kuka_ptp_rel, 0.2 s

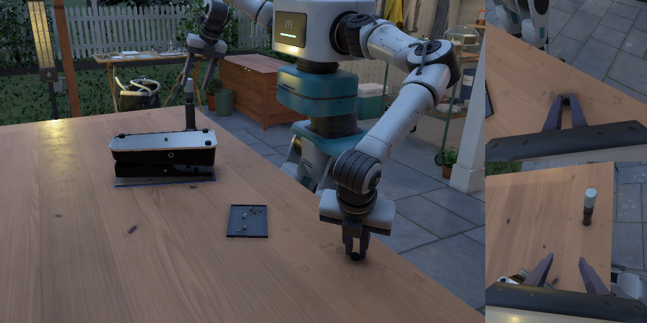R joints 125 38 -117 128 -87 87 -6, 392 -217 990, 24 -31 -92, -97 -4 -24, 64. L joints 67 81 -97 63 -68 88 20, 267 573 783, -34 -32 -88, -68 73 0, 17. Torso joints 354. Base. Camera 754 1157 1282, -34 -86 -38, -93 37 0

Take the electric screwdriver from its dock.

R: PTP_REL {A1 2.01, A2 5.58, A3 -2.34, A4 1.98, A5 -1.06, A6 4.15, A7 -4.74}
L: PTP_REL {A1 1.13, A2 0.96, A3 0.74, A4 1.30, A5 -0.81, A6 1.41, A7 0.92}
L: GRIP(0.0)
